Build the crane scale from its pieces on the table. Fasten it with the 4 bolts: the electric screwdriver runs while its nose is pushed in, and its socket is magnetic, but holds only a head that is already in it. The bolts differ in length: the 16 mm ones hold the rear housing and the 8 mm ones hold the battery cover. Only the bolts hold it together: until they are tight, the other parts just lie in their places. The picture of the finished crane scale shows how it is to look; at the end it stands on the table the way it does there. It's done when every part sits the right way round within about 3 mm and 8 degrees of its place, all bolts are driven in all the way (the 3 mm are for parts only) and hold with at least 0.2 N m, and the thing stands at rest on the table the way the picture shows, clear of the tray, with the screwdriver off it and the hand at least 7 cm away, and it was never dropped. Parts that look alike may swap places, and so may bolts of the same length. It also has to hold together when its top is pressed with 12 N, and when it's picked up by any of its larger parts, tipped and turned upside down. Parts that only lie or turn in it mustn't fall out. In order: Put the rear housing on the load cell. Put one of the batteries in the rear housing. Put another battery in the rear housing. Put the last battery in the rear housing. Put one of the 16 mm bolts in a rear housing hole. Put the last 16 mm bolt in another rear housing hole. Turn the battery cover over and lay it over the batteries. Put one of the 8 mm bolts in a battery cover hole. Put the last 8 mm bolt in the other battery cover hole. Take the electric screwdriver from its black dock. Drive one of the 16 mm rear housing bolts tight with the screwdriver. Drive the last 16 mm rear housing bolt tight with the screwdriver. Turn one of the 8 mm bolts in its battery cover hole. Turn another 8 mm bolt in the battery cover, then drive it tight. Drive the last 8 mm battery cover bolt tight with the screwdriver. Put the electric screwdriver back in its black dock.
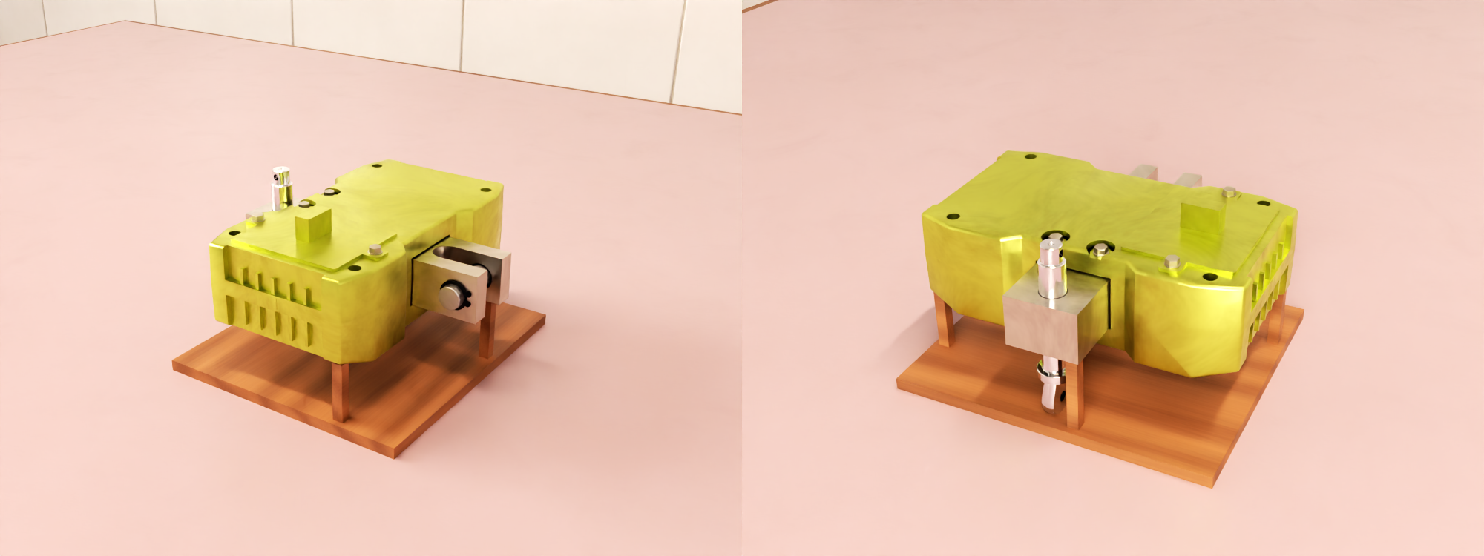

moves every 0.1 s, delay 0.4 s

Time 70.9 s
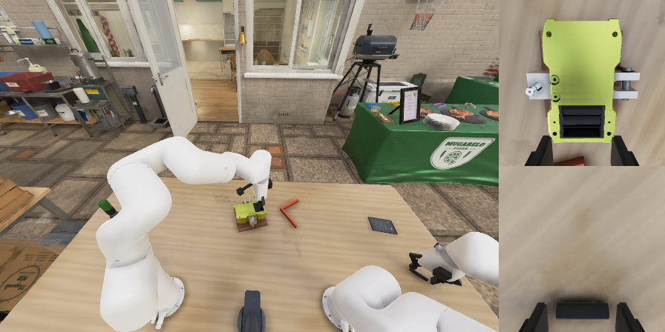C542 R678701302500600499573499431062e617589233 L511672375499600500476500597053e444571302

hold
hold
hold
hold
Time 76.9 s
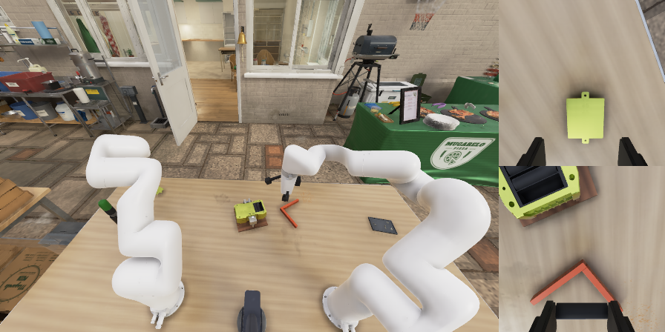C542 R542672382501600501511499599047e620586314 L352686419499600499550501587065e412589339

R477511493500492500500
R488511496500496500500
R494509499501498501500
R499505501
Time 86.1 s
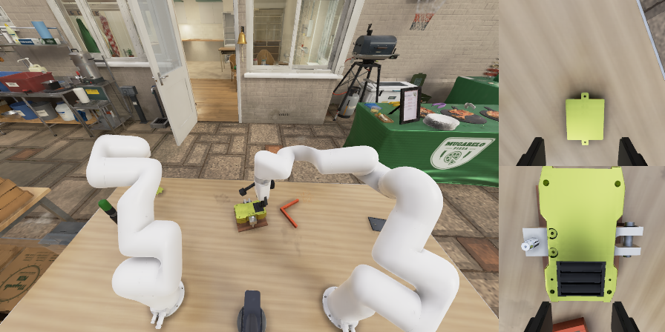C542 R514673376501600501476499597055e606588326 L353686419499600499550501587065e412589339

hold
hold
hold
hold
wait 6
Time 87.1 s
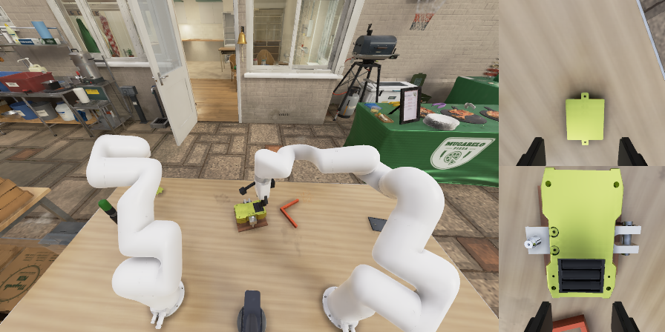C542 R514672376501600501476500597055e606588326 L353686419499600499550501587065e412589339

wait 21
R502498500
R504496499500501500497
R512494498500502500500
R522492497500504500507
R535491497500507500500
R543492495499508500500
R549495495499509500500e534500472
R550497496499510500500
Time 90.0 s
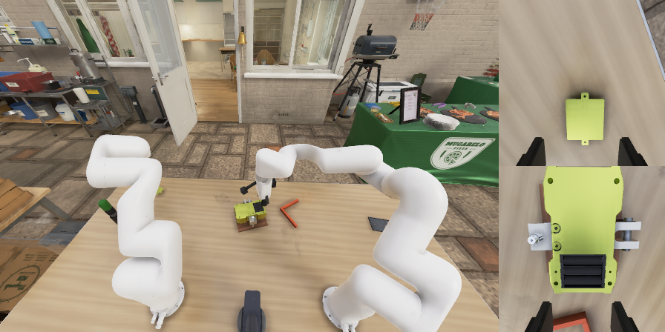C542 R516670375501600501477500597051e607587324 L353686419499600499550501587065e412589339

R553499496500510500500
R550500496500509500500e529506469
R552502496499510499500
R550501496499510499500e523509470
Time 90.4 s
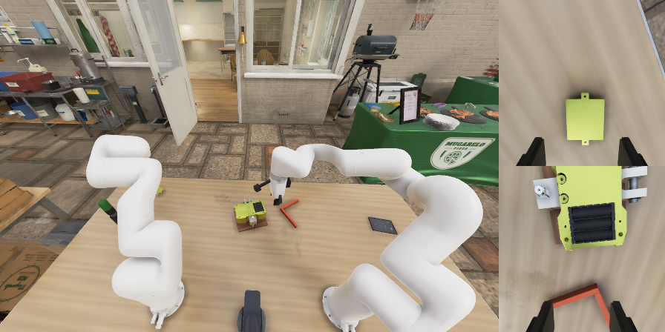C542 R533667374501600501488499599052e619585313 L353686419499600499550501587065e412589339

R551502495499510500500
R552502495499510500500
R550502494500510500500e515509466
R550503494500510499500
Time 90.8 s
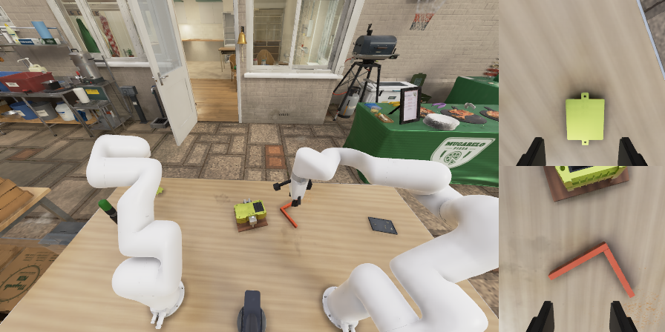C542 R556667372500600501503499600052e632588299 L353686419499600499550501587065e412589339

R553505494499510499500e510510468
R549503494499509500500
R553503495500510500500
R552503496500510500500e503508473
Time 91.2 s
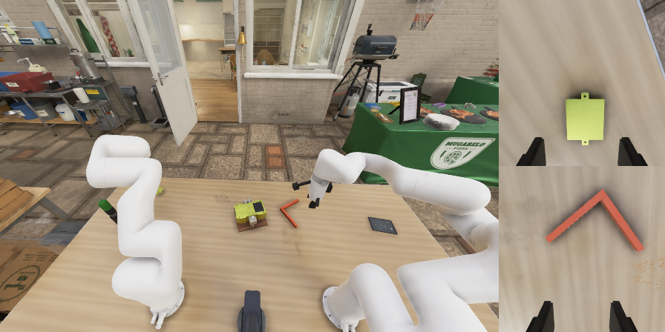C542 R577668369500600501518499598052e641592284 L353686419499600499550501587065e412589339

R549504497500509499500
R552504498500510499500e501506482
R550504497500510500500
R551505496500510500500
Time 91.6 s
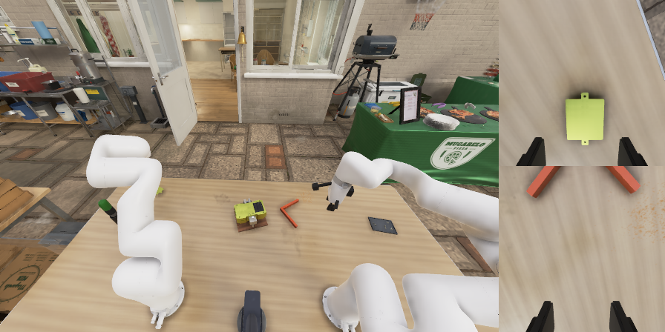C542 R600669367500600500532500595052e644596270 L353686419499600499550501587065e412589339

R549506496500509500500e500505489
R552507495499510499500
R551508495500510499500
R550508496500509500500e503506495
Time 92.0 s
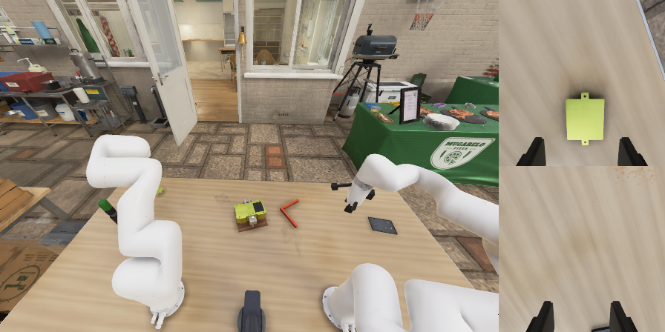C542 R621671365500600500546500589052e644598262 L353686419499600499550501587065e412589339

R549510496500509500500
R549510496500510500500
R547510497500509499500
R542512497500508499500e506509503
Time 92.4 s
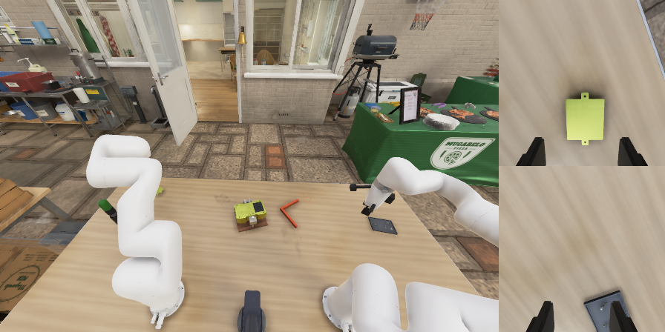C542 R643674363501600500558500582052e644600258 L353686419499600499550501587065e412589339

R531514498500506499500
R521516497500504500500
R508512500
R503509500
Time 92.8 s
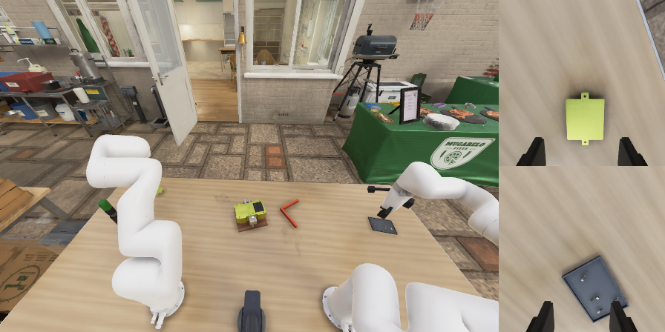C542 R664678361500600499569500573052e646602258 L353686419499600499550501587065e412589339

R500504500
hold
hold
hold
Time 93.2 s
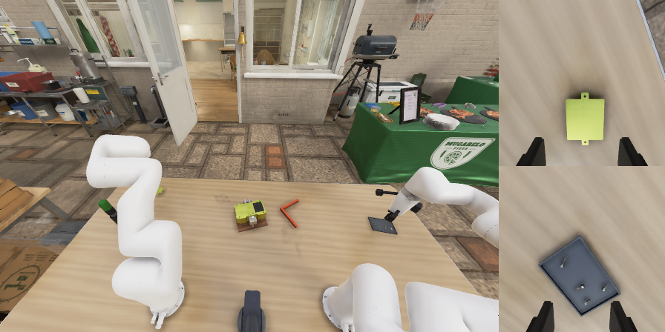C542 R673684360500600499573501568052e648606259 L353686419499600499550501587065e412589339

hold
hold
hold
hold
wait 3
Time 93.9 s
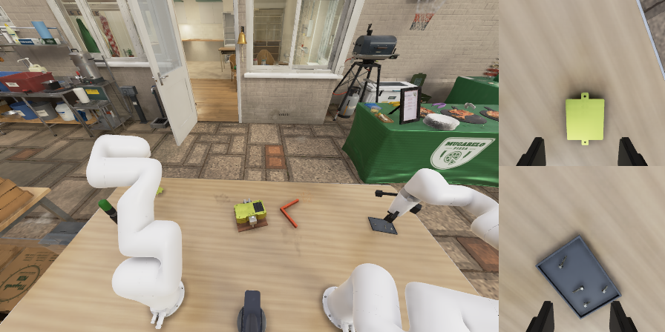C542 R673685360500600499573500569052e648606259 L353686419499600499550501587065e412589339

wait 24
R500500500500501500460
R501500500500502500500
R501501500500504500500
R501502500500508500500
R501503500500512500500
R501504499499515500500
R502504500499517500500
R502503501500517500500
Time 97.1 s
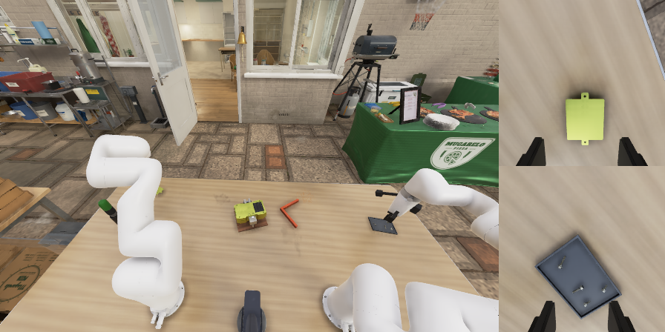C542 R674685360500600499575500566044e648606259 L353686419499600499550501587065e412589339

R502504500500517500500
R502505499499518500500
R502504500499518500500
R503504500500517500500
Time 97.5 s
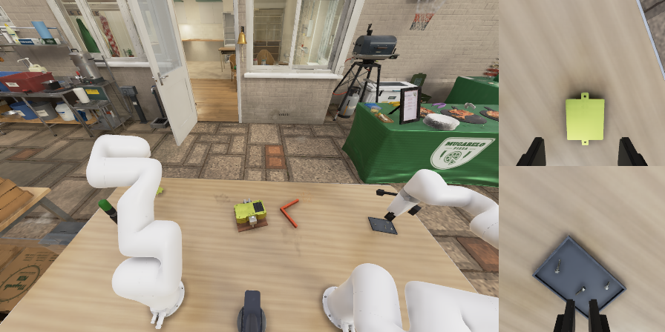C542 R674687360500600499587501549011e648605260 L353686419499600499550501587065e412589339

R502504500500517499500e501501501
R502504500499518499500
R501505501499517500500
R502507500500515500500
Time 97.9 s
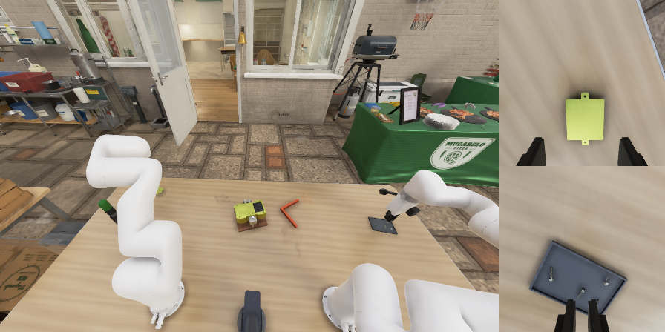C542 R675689360500600498597501525012e647604262 L353686419499600499550501587065e412589339

R501509500500513500500
R500511500500510500500
R501512500500506500500
R501511499
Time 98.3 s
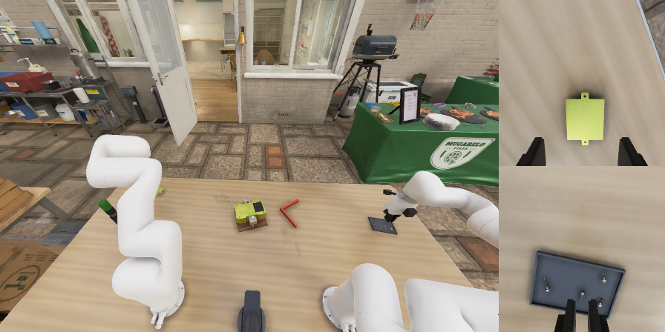C542 R676691361500600497600500499012e648603263 L353686419499600499550501587065e412589339

R500507500
R500503501500500499500
hold
R499500500500500500500
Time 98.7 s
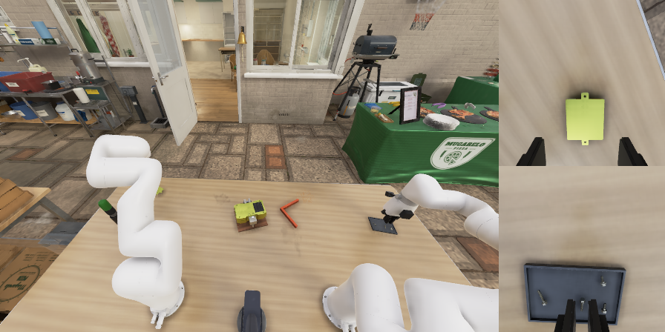C542 R676695360499600497599500484012e648604264 L353686419499600499550501587065e412589339

hold
R500500500
hold
hold
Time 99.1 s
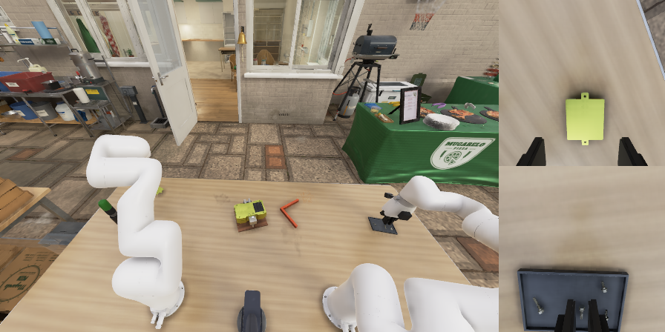C542 R676697361500600497599499483012e649605264 L353686419499600499550501587065e412589339

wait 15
R500501500500501500500
R500503500
R500505500500502500500
R500505500500502500500
R501505500500502500500
R501506500500502500500
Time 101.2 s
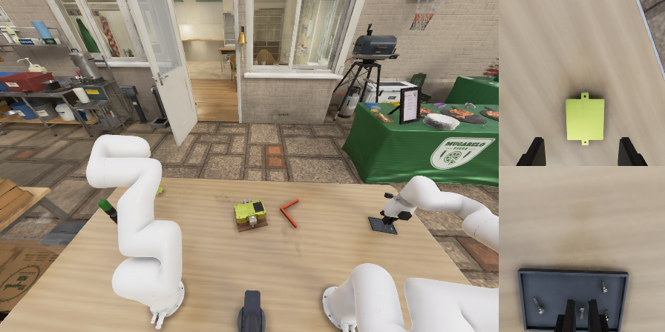C542 R676697361500600497598500482012e649605264 L353686419499600499550501587065e412589339

R501506500
R500505500500501500500
R500505500
R500505499
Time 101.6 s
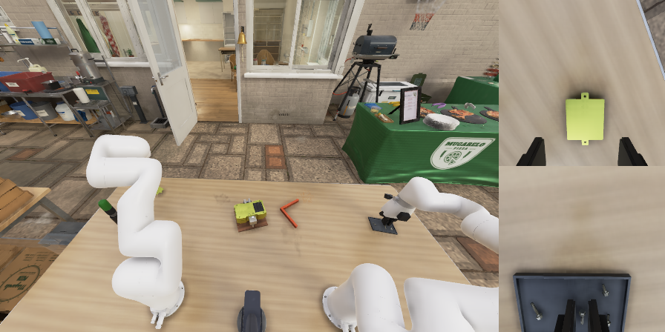C542 R676699361500600497598500480012e649605265 L353686419499600499550501587065e412589339

R500505499
R500504500
R500500500
hold
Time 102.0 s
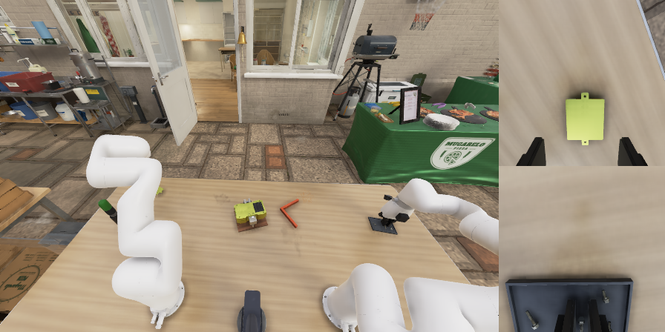C542 R677702361499600497598500478012e650606265 L353686419499600499550501587065e412589339

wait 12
R500500500500500500494
R500500500500500500494
R500500500500500500489
hold
hold
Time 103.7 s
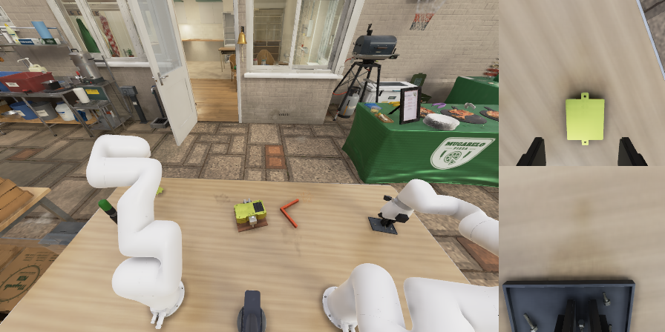C542 R677702361499600497598500478012e650607265 L353686419499600499550501587065e412589339

hold
hold
hold
hold
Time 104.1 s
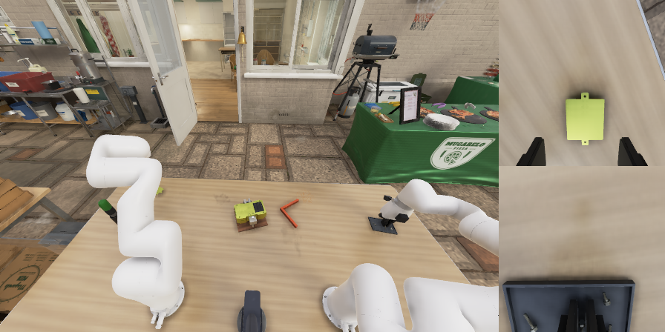C542 R677702361499600497598500478006e650607265 L353686419499600499550501587065e412589339

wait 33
R500498500
R500495500
R500490500
R499485500
R499481500
R499480501
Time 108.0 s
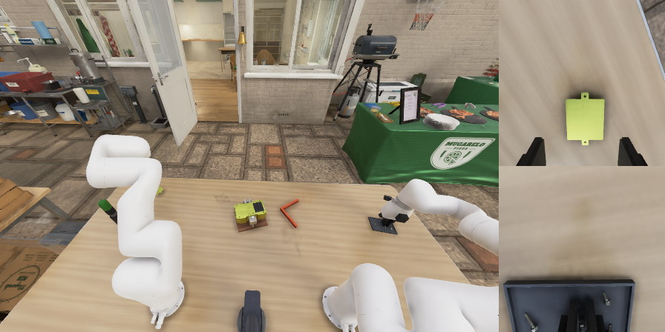C542 R677702361499600497598500478006e650606265 L353686419499600499550501587065e412589339

R500485500
R501489500
R501495499
R500497500
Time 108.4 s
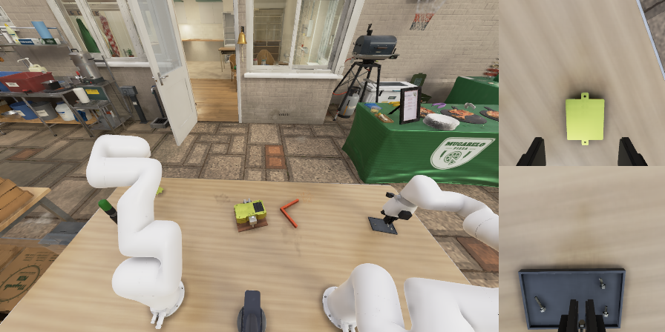C542 R676695361500600497598500478006e648604264 L353686419499600499550501587065e412589339

hold
hold
hold
hold
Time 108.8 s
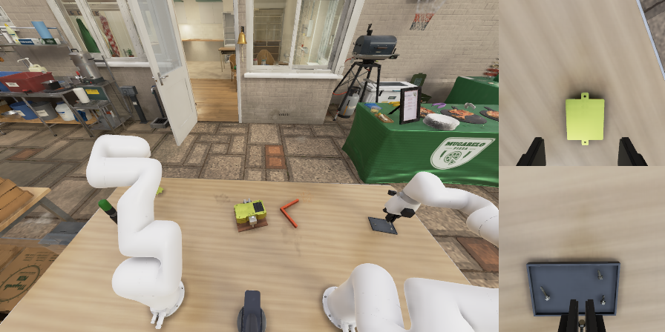C542 R677691360499600497598500478006e647602264 L353686419499600499550501587065e412589339

hold
R499495501501499500500
R497486503502497500500
R494475505503494499500e491487495
R489467506504491499500e486481494
R485459507506488499500e481478491
R480456507507486500500e479478489
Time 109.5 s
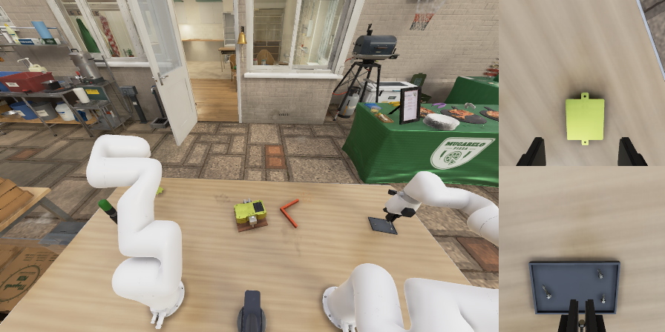C542 R676689361500600498598500479006e647602264 L353686419499600499550501587065e412589339

R474451509508484501500e476477488
R466449510509481501500e474478487
R459450511510478502500e473480485
R452454511511476503500e474484485
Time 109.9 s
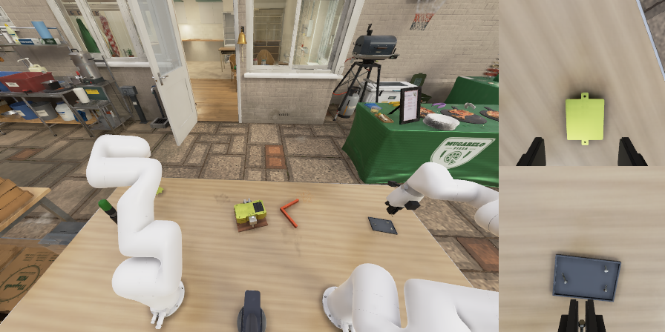C542 R671674363501600505600499494006e641594261 L353686419499600499550501587065e412589339

R444457511512474505500e476488485
R434462512513471507500e479491486
R427469512514469509500e484494489
R423478511514468511500e489496494
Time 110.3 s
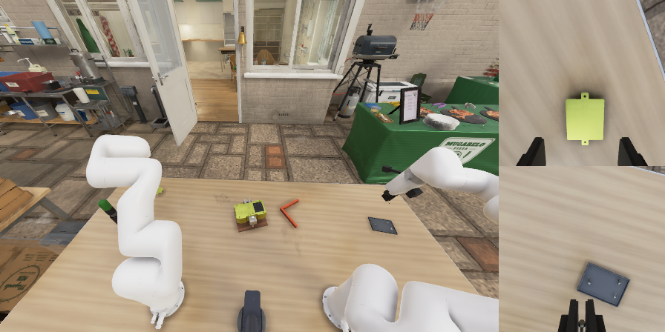C542 R656653368496598518597499523006e630585255 L353686419499600499550501587065e412588339

R423487509512469513500e491494501
R428495506510471513500e490491508
R433501505509473513500e487487515
R437506503507475513500e482484521
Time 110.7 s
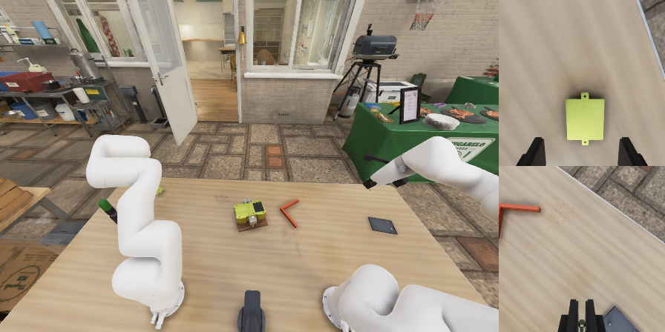C542 R627638373476592531579499562006e621580249 L353686419499600499550501587065e412588339

R442509501505477513500e477482526
R446511500505478513500e472481531
R448513499504479513500e466482537
R446516498502479513500e461484543
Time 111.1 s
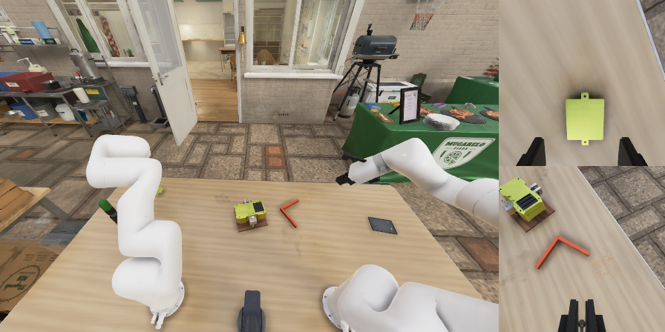C542 R597637375448581527546500589006e615576253 L353686419499600499550501587065e412588339

R441520497501478513500e457488551
R437524494500477515500
R430528491499476517500
R430529489498478517500e468509557
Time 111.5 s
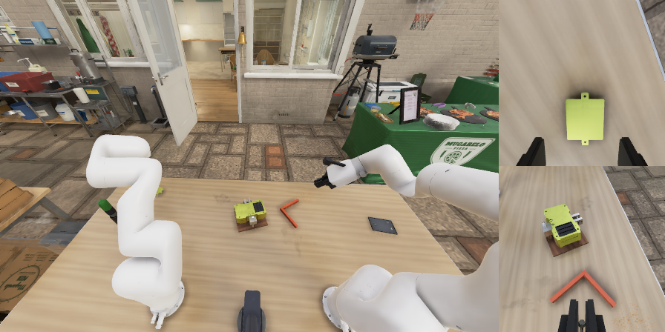C542 R574642375428569511516500599006e603568265 L353686419499600499550501587065e412588339

R433528488497481515500
R439526488496486514500e485515544
R443522489496490513500
R450518490496494511500e493514529
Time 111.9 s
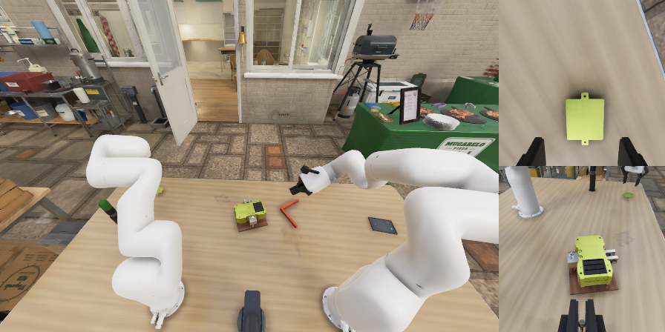C542 R546653372416552484482501598006e587566288 L353686419499600499550501587065e412588339

R456514491497497509500
R465509495498501507500
R473507496498502505500e498506509
R482504498498502503500
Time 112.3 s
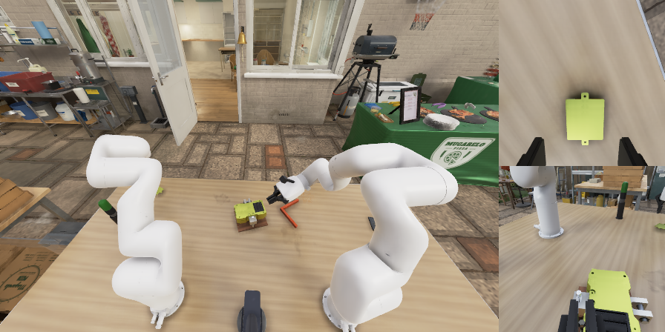C542 R521663367413534465463501593006e578572308 L353686419499600499550501587065e412588339

R492502500499501502500
R497500500
R500500500
hold
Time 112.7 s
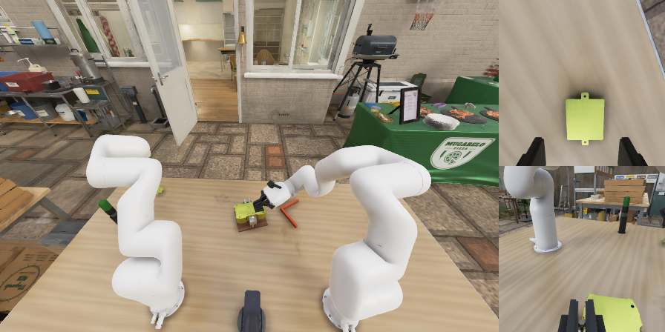C542 R507667365410524463462501593006e576576315 L353686419499600499550501587065e412589339

hold
hold
hold
R500501500
R500503500
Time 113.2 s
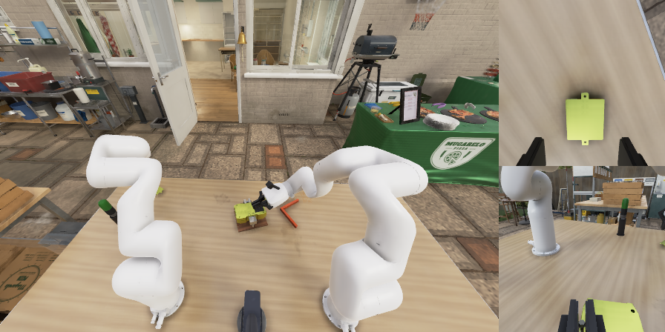C542 R505667365410523464463500593006e576576316 L353686419499600499550501587065e412589339

R500508500
R500513501
R500517500
R501517500
R501515500
R501511500
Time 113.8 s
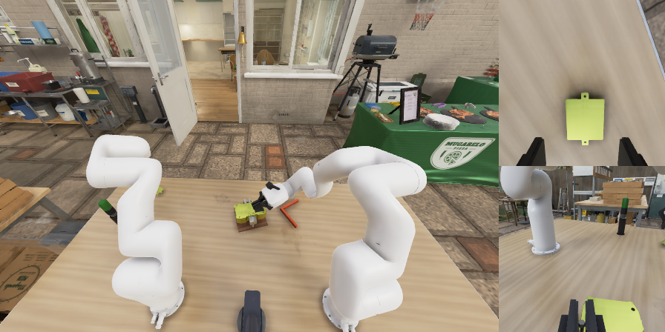C542 R505669365410523464463500593006e576577316 L353686419499600499550501587065e412589339

R500505500
hold
hold
R500500499
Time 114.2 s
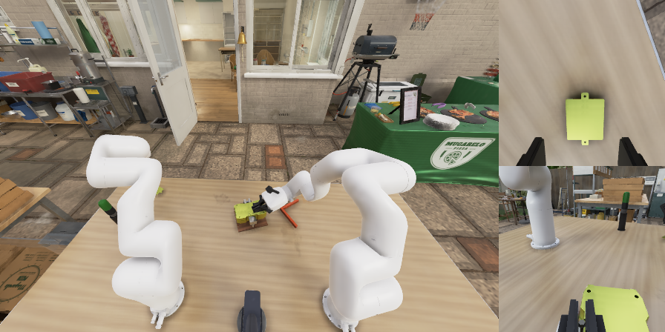C542 R506676365410523464463501593006e575580321 L353686419499600499550501587065e412589339

hold
hold
hold
hold
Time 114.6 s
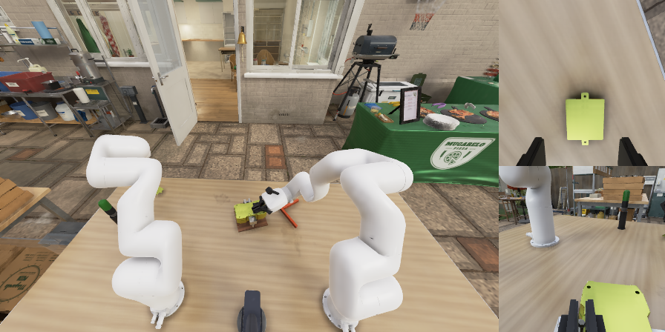C542 R506677365410523464463500593006e575581322 L353686419499600499550501587065e412589339

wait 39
R500501501
R500503502
R500504502
R500504502500501501500
R500503502
R500503500
hold
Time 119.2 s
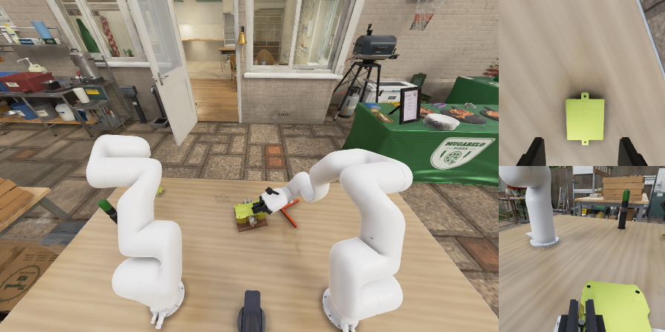C542 R506678365410523464463500593006e575581322 L353686419499600499550501587065e412589339

R500502500
R500502500
R500500500
hold
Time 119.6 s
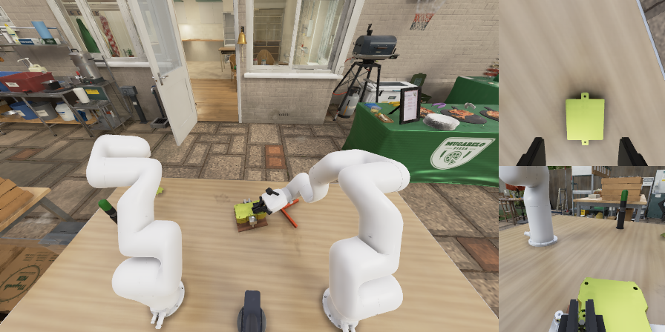C542 R506679366409522464463500593006e575582323 L353686419499600499550501587065e412589339

hold
hold
hold
hold
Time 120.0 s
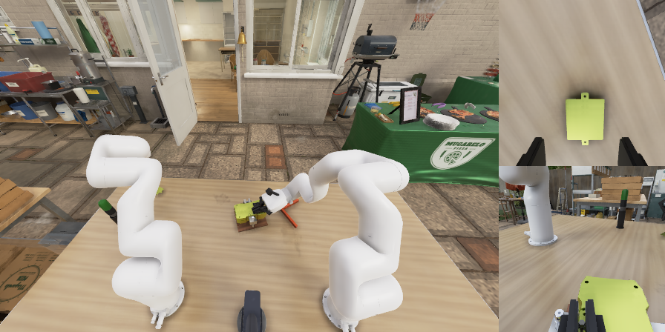C542 R506680366409522464463500593006e575582324 L353686419499600499550501587065e412589339

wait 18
R500501500
R500502500
R500503500
R500500500
hold
R499498500
hold
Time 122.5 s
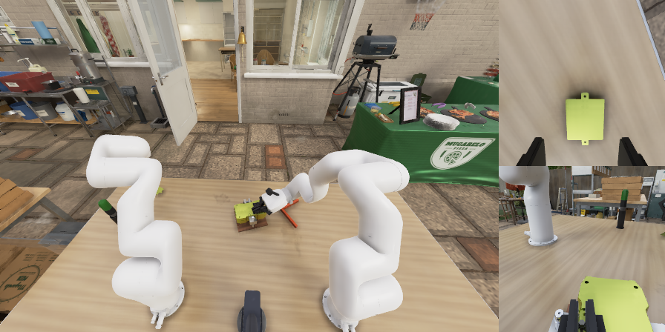C542 R506680366409522464463500593006e575582324 L353686419499600499550501587065e412589339

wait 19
R499499500499499501500
hold
R500500500
R501501501
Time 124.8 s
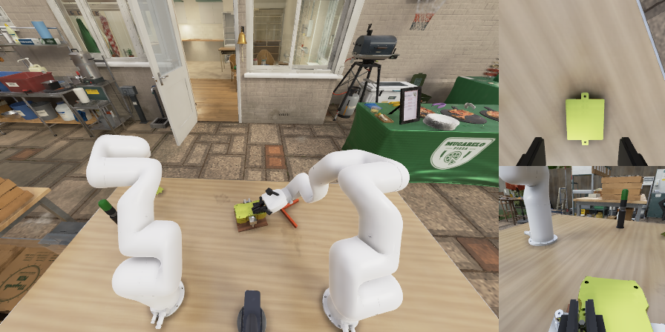C542 R506680366409522464463500593006e575582323 L353686419499600499550501587065e412589339

R501502501
R501503501
R500500500500500500500
hold
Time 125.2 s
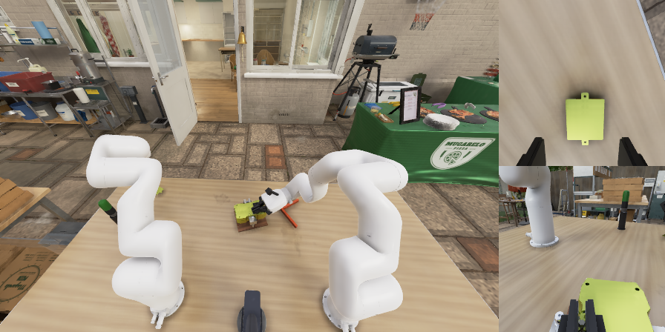C542 R505679366409521463463501593006e575583324 L353686419499600499550501587065e412589339

R500500500
hold
hold
hold
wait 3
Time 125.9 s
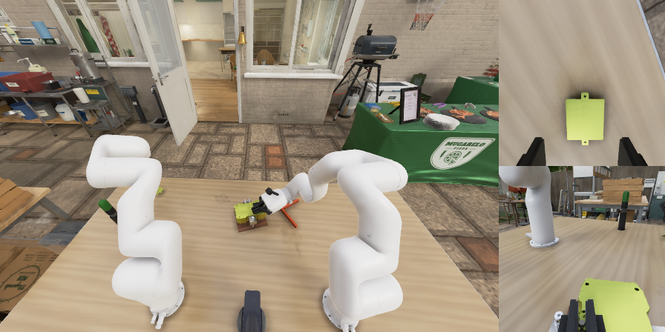C542 R505679366409521463462500593006e575583324 L353686419499600499550501587065e412589339

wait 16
R500499500500501499500
hold
R500500501
hold
R501501500
R501501500
R500502500
